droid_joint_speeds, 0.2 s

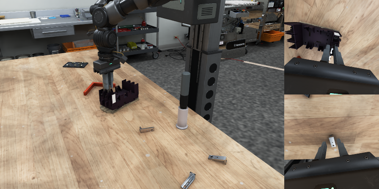R joints 81 70 -115 101 -57 -9 -72, 392 -511 58, 0 0 -100, 18 -98 0, 34. L joints 92 20 -121 75 -60 10 79, 598 227 116, 0 0 -100, 93 37 0, 14. Torso joints 783. Base. Camera 889 1140 540, -40 -80 -44, -89 45 -1

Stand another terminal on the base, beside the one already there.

[0.00, 0.01, 0.00, 0.00, 0.00, 0.00, 0.00, 0.69, 0.00, 0.00, 0.00, 0.01, 0.00, -0.01, 0.01, 0.84, 0.000, 0.000, 0.000, 0.00]
